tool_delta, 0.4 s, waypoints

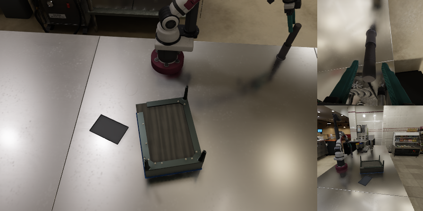R 626 902 1025, 37 91 -17, 42 0 91, 52. Camera 1108, 0 84 54, 100 0 0

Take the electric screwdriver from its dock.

R500500513500500501500
